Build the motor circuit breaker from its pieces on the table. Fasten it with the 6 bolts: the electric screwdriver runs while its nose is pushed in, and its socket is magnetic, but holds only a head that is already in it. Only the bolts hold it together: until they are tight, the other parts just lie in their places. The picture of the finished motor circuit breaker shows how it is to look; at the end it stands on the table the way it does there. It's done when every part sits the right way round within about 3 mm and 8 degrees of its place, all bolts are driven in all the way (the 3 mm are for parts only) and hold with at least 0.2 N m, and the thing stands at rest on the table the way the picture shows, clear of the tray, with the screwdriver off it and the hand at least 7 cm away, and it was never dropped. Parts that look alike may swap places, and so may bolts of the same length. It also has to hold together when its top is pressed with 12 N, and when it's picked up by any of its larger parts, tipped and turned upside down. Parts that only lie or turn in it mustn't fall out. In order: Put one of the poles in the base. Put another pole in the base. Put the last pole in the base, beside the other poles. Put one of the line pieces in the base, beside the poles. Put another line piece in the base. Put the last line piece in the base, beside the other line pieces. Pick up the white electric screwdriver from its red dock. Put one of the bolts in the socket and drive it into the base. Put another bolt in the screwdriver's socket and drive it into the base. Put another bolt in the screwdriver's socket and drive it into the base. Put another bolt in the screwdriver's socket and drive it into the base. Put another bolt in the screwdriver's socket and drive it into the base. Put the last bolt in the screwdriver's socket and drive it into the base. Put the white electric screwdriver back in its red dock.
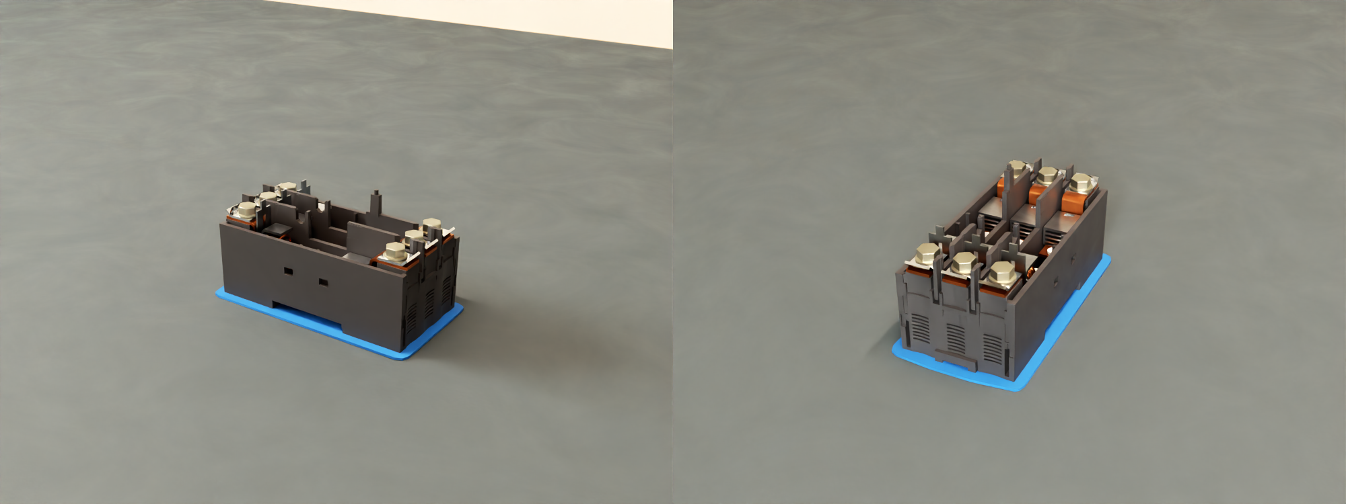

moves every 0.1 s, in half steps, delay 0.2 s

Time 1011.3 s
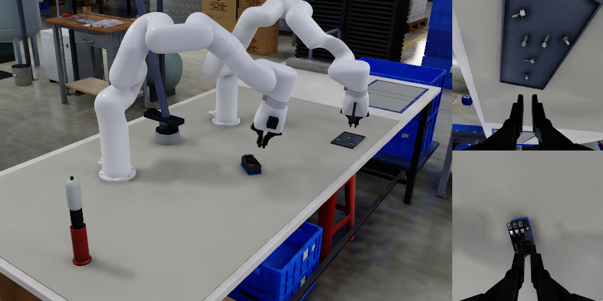C525 R533674640481597512598518510009e449571619 L636685722511594532405500533013e541576730

R494506477492484485500
R498502487496492491500
hold
hold
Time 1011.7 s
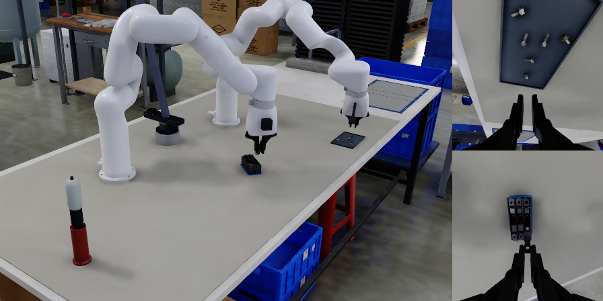C525 R532676631498600501596501529009e440565620 L636685723511594533406500533013e541576730

hold
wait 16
R500502500
R502504501
R503508499
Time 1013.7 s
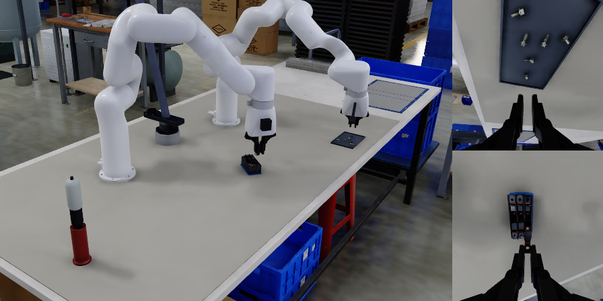C525 R532676631500600500595500530009e439565620 L636685723511594533406500533013e541576730

R503510499502498501500
R501510498
R501510498
R500510500
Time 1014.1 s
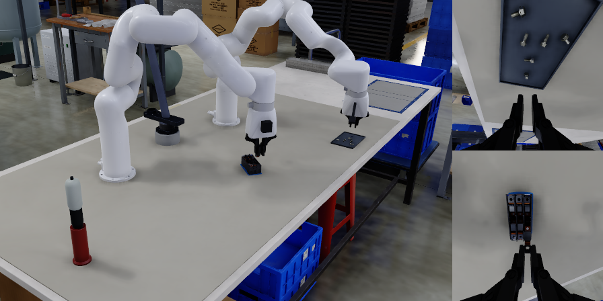C525 R532678631499600501595500531009e440566620 L636685723511594533406500533013e541576730

R498512499
R500512500
R500512500
R499510502
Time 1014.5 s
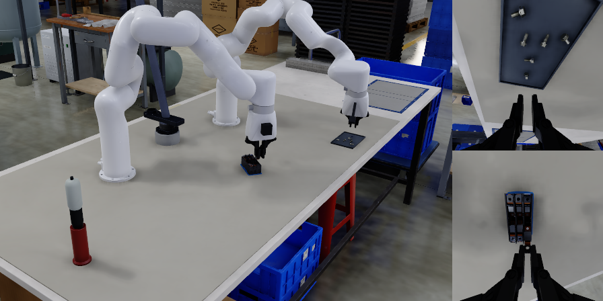C525 R532680631499600501595500531009e441566620 L636685723511594533406500533013e541576730

R498508499
R498508499
R498508499
R498508499
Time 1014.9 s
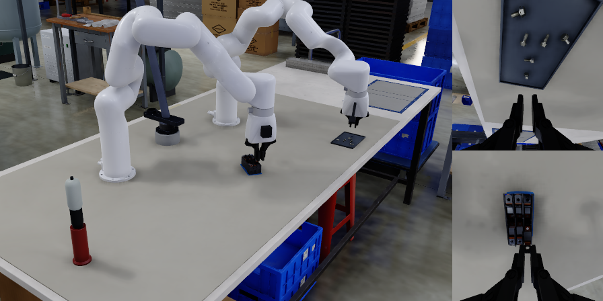C525 R532682631499600501595500531009e442567620 L636685723511594533406500533013e541576730

R500510500
R500512500
R500510500
R500508500
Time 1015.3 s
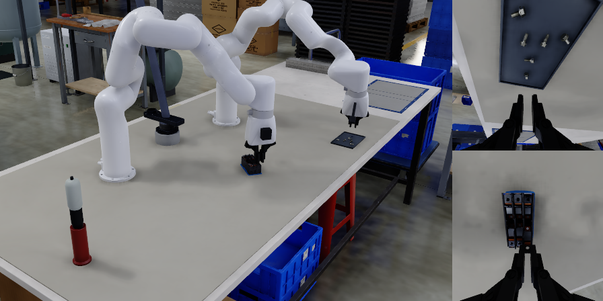C525 R532684631499600501595500531009e443567619 L636685723511594533406500533013e541576730

R500506500
R499504502
R500500500
hold
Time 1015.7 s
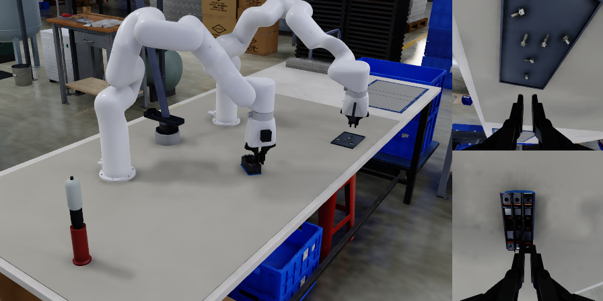C525 R532686631499600501595500531009e444568619 L636685723511594533406500533013e541576730

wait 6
R500500500500500500515
R500500500500500500505
hold
hold
R502498501
R502494501
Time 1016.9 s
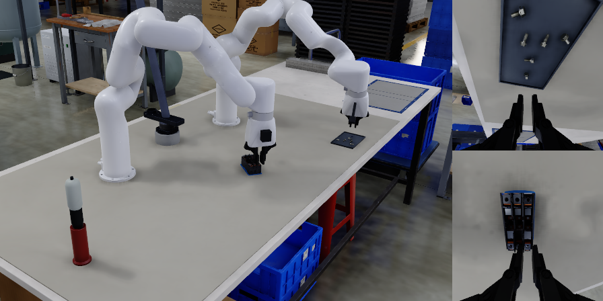C525 R532686631499600501595500531014e444568619 L636685723511594533406500533013e541576730

R502486501
R500476500
R501466498
R500462500
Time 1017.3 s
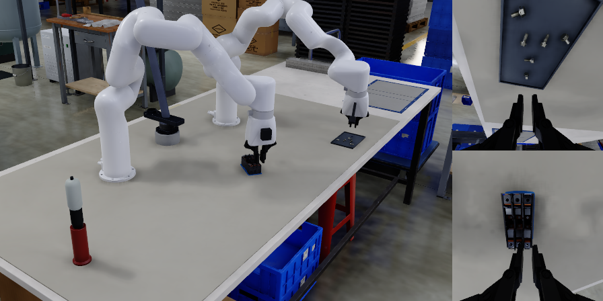C525 R532684631499600501595500531014e444567619 L636685723511594533406500533013e541576730

R500466500
R502474501
R500486500
R500494500
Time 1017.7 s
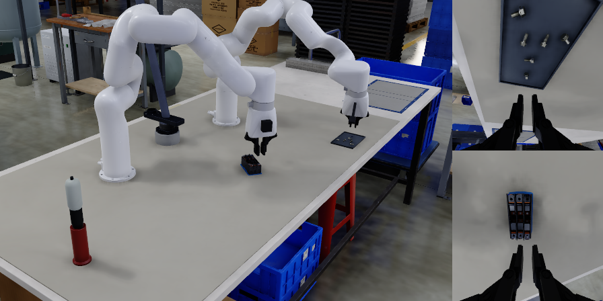C525 R532676631500600501595500531014e440565620 L636685723511594533406500533013e541576730

hold
hold
hold
hold
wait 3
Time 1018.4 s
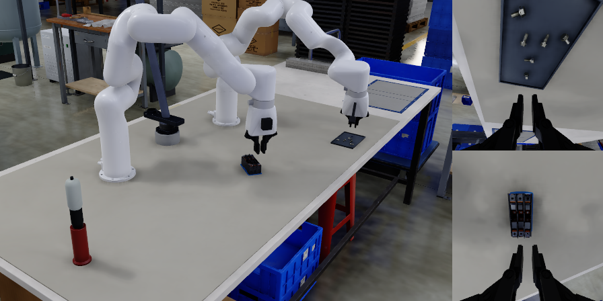C525 R532675631499600501595500531014e439565620 L636685723511594533406500533013e541576730

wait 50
R500498500500502500540
R496492495500504500540
R491482488500506500540
R482472479500510500540
R473460470500516500538
R464446462500522500500
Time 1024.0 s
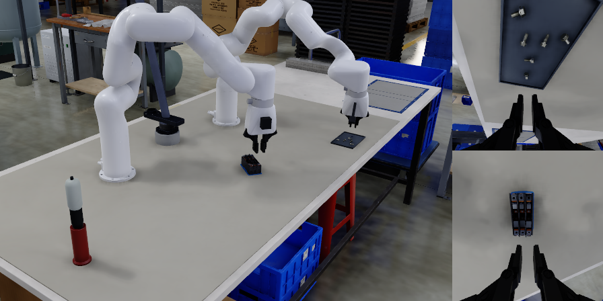C525 R531674629499600501596500528022e437564620 L636685723511594533406500533013e541576730

R456436456500528500500
R449434447500530500500
R441436441501532503500
R443436442501532503500
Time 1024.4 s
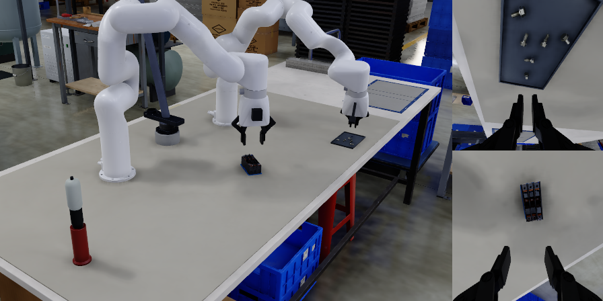C525 R523662622500600501599500513058e425560622 L636685723511594533406500533013e541576730

R441434441499534502500
R441438441499534502500
R442444439501534503500
R439444435502536501500
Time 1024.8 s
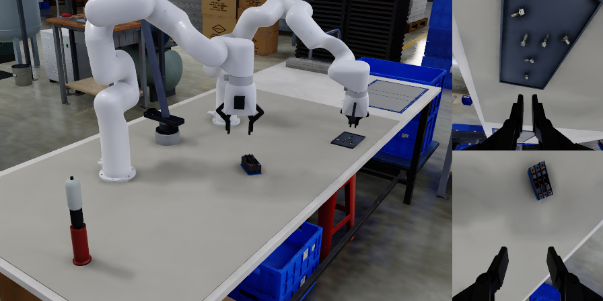C525 R511648609500600501599500488060e409558627 L636685723511594533406500533013e541576730

R436446433500538500500
R438452434499536502500
R435454431501536503500
R436452433501538503500
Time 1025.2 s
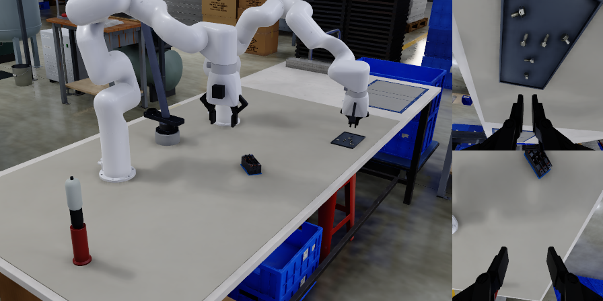C525 R498636596501600501593499463060e398559631 L636685723511594533406500533013e541576730

R434452433499538502500
R433456430499538502500
R433464427499540502500
R431470426499542502500
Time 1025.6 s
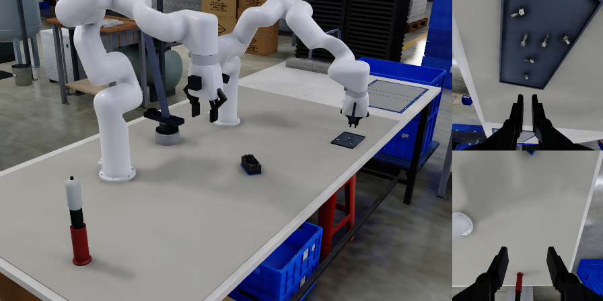C525 R484626581501600501579500438060e392561635 L636685723511594533406500533013e541576730

R431472426499540502500
R431476426501540503500
R430478423500542500500
R427486424500542500500
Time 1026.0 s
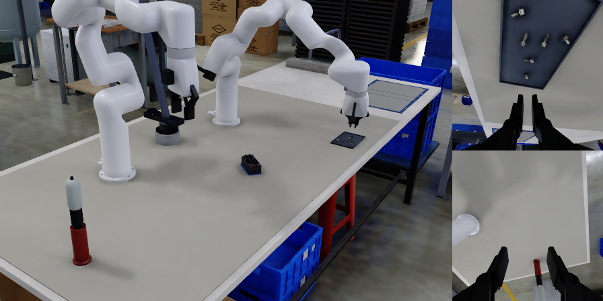C525 R469619566500600500557500418060e390561637 L636685723511594533406500533013e541576730

R430492428499540502500
R430500428499540502500
R431502426500542500500
R430508428500542500500
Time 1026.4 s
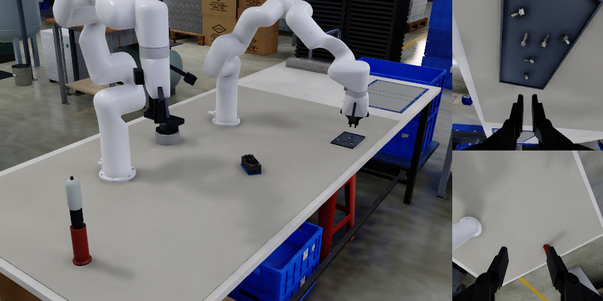C525 R454616549500600501529501404060e393560636 L636685723511594533406500533013e541576730

R427508424499542502500
R426510423499542502500
R433516427499540502500
R427518424497542501500
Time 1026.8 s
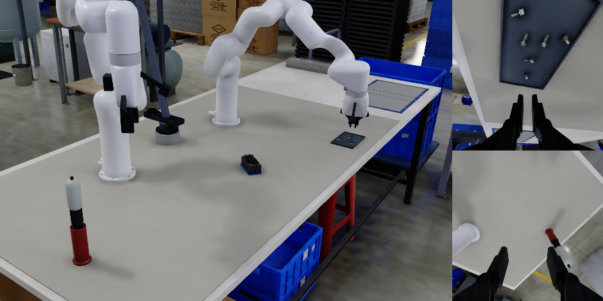C525 R438617533501600500497500400060e398559631 L636685723511594533406500533013e541576730

R432522429498540499500
R434530433500538500500
R438536434500536500500
R452532447497528501500
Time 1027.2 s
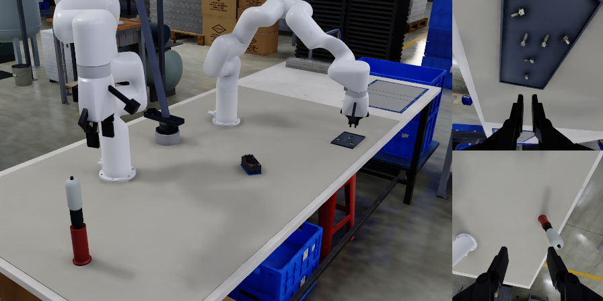C525 R423621517500600500467500406060e403558622 L636685723511594533406500533013e541576730

R462524461497522501500
R474516472497516501500
R486514483500510500500
R496504491
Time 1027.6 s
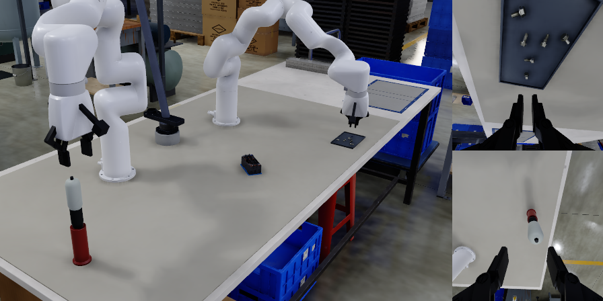C525 R412627505500600500446500416060e407559612 L636685723511594533406500533013e541576730

hold
hold
hold
hold
